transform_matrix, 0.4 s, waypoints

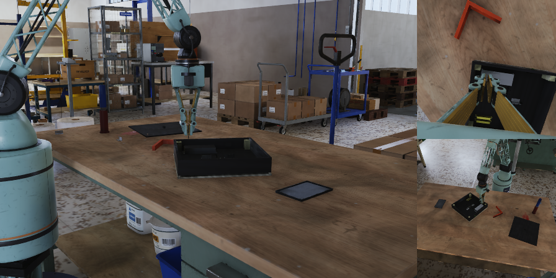R 320 -549 111, -1 0 -100, 29 -96 0, 5. Base. Camera -1195 -871 419, 96 15 -22, 16 -99 0
matrix: 0.956 0.292 -0.005 0.320 0.292 -0.956 -0.004 -0.549 -0.006 0.002 -1.000 0.111; gripper: 0.005
base: 0.000 0.000 0.000

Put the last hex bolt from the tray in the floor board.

matrix: 0.956 0.293 -0.001 0.319 0.293 -0.956 -0.001 -0.550 -0.002 0.000 -1.000 0.110; gripper: 0.006
base: 0.010 0.011 0.000
